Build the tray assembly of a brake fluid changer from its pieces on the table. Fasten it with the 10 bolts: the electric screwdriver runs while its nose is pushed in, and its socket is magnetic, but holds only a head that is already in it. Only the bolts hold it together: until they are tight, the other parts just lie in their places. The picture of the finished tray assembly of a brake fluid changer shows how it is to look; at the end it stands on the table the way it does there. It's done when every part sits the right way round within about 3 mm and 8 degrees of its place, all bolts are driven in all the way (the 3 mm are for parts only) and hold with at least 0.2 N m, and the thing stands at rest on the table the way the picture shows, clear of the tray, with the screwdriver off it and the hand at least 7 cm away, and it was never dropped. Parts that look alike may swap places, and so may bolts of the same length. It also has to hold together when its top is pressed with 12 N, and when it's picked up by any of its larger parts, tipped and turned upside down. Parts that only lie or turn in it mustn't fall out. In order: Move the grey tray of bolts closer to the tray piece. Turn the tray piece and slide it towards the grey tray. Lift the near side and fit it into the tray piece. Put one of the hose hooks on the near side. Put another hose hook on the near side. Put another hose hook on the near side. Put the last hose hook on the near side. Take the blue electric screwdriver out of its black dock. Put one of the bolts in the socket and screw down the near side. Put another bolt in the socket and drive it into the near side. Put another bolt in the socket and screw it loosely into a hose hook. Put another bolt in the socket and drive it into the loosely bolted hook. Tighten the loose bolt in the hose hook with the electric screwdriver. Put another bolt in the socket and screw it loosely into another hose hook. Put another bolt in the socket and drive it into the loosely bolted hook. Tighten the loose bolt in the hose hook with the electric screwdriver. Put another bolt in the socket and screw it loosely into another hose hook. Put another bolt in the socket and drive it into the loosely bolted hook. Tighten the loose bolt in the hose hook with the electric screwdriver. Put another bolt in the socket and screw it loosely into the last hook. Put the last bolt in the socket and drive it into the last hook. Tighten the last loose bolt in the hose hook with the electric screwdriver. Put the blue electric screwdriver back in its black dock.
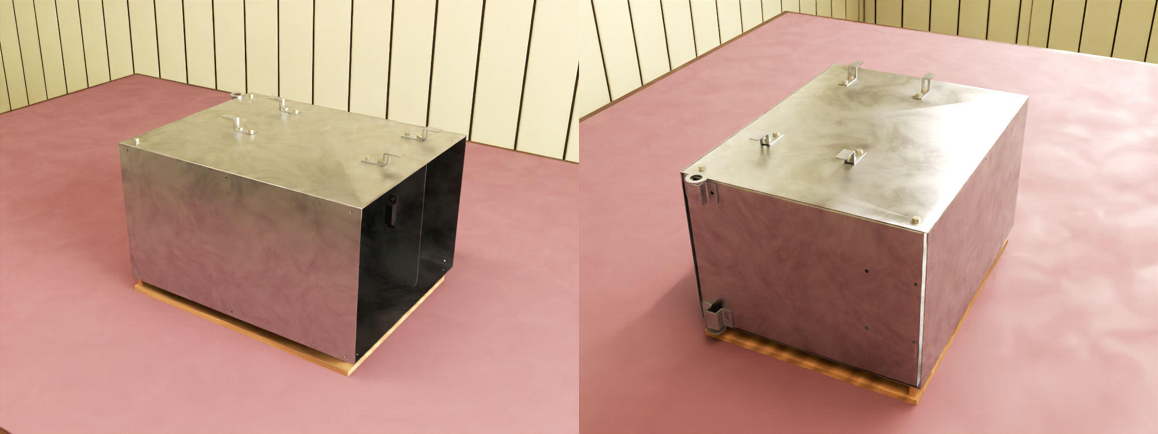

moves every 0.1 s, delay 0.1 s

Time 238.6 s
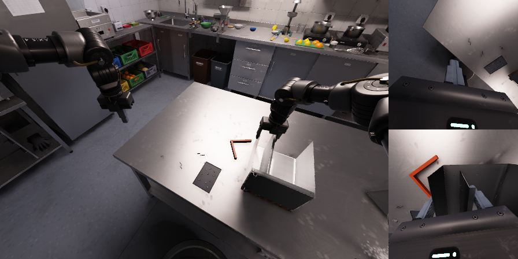C548 R590651371501600501598500479076e608551319 L426611365500600499600500500000e394525315

R478498478499481500500
R480499477498482500500
R480499476498482500500
R481499475498481500500
R483499474498481500500
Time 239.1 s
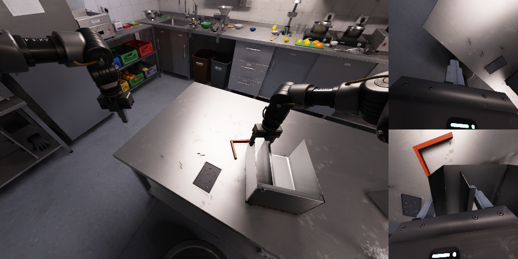C548 R579651361500600501600500503077e610549318 L426611365500600499600500500000e394525315

R485499473498481500500
R486499471499481500500
R488499470499481500500
R490499469499481500500
R491499470499482500500
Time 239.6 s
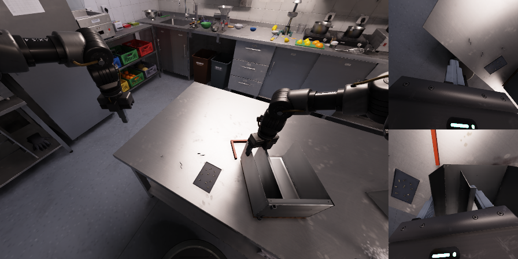C548 R572651348500600501596500528078e612547316 L426611365501600499600499500000e394525315

R492499470499482500500
R493499470499482500500
R494499469498481500500
R495498469498481499500
R495498469498481499500
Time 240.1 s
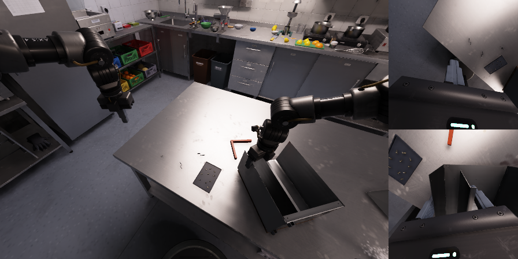C548 R567651335500600501587500550078e614547315 L426611365501600499600499500000e394525316

R497499469499481499500e507506496
R498499471499483500500
R499499475499485499500
R502499480499488499500
R503499486500490500500
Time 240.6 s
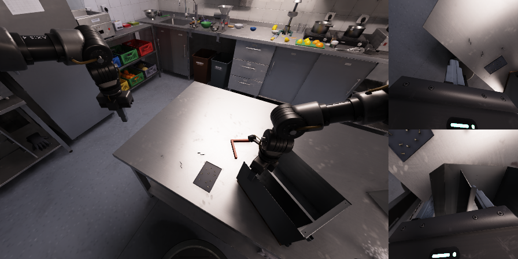C548 R565650323500600500575500566079e617548314 L426610365501600499600499500000e394524315

hold
R503499496
hold
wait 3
R503499498500496499523
hold
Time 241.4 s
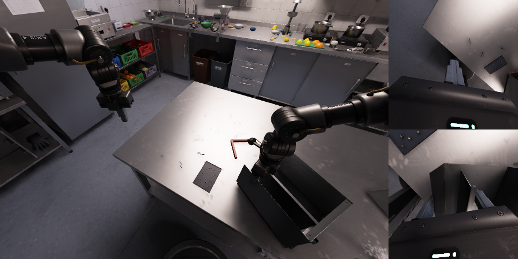C548 R565650321500600500573500569079e617548314 L426610365501600499600499500000e394524315

hold
hold
R500499500500498500500
hold
hold
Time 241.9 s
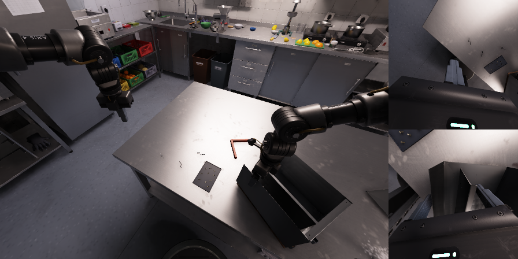C548 R566650321500600500570500571102e617548314 L426610365500600499600500500000e394524316

hold
hold
R500499500
R500498500
R500493500
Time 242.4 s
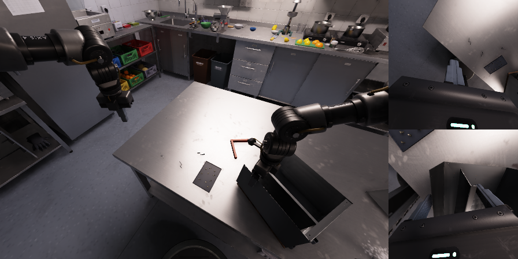C548 R566649321500600500570500571102e617547314 L426610365500600499600500500000e394524316

R500487500
R500478500
R500471499
R500466499
R500465500
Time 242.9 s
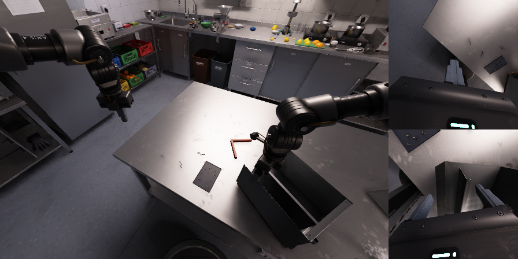C548 R566638321500600500570500571102e618539312 L426610365500600499600500500000e394524316

R500467500
R500472500e501477493
R500480500
R500487500
R500494500
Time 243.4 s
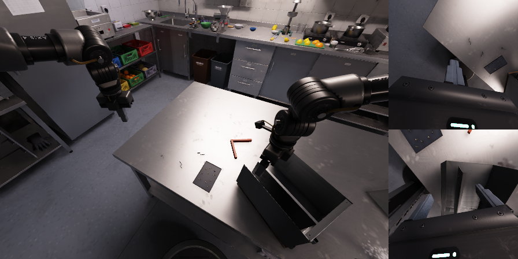C548 R566625321500600500570500571102e619530309 L426610365500600499600500500000e394524316

hold
hold
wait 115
R500499500500500500460
R500496501500501500460 L500497499
R500492503500502500460 L499494499e501491497
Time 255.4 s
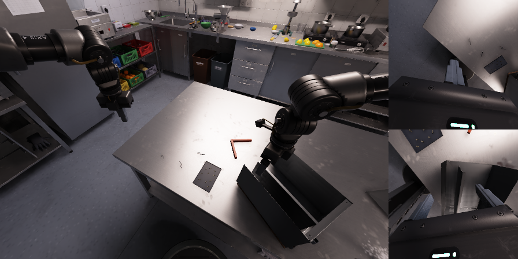C548 R566625321500600500570500571102e619529308 L426610365500600499600500500000e394524315

R501485506500506500460 L499488500
R502478510500511500460 L500482500e505484495
R503472516500517500460 L501476499
R504468521500523500460 L500471499
R505468526500528500460 L500466500e508474491
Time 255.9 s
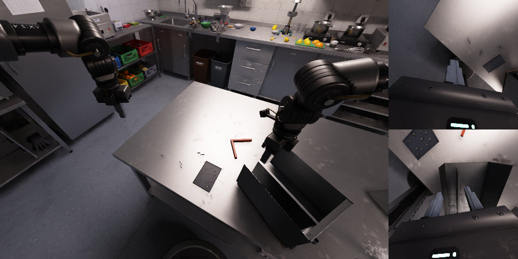C548 R567614327500600500582500557038e619522305 L426601365500600499600500500000e395516313

R505470529500530500469e492477496 L500463500
R505471531500529500500e488474497 L500464500
R506473531500526500500 L499469500
R505477528500521500500 L499475500
R504482524500515500500 L500479500e510484493
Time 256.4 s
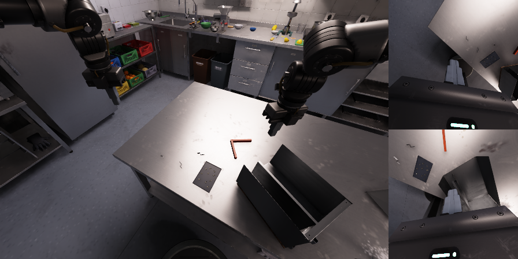C548 R569601340500600499599500515000e616514304 L426586365500600500600500500000e399507310

R503487517501509499500 L500485500
R503492510501504499500 L500490500e507489494
R501496504 L500495499
R500499501500500500500
hold
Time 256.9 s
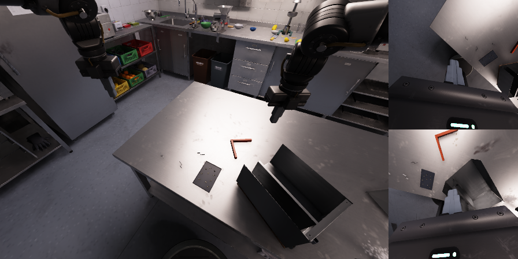C548 R571595348500600500600500500000e612511305 L426579365500600499600500500000e403501307

hold
hold
hold
hold
R500499500 B500500503
R497500502500499500500 L496500498500499500500 B500500509
